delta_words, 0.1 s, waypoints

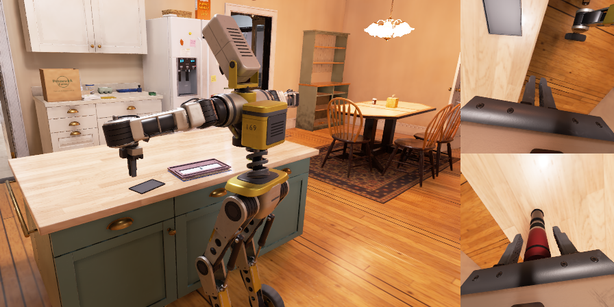R 237 463 1991, 0 100 0, -49 0 87, 62. L -398 481 1235, 0 100 0, 71 0 -70, 9. Base. Camera 620, 1 30 95, 100 -2 0

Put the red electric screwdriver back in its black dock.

R right 2 up 26 away 1 tipaway 0 L right 0 open 1 B500500500
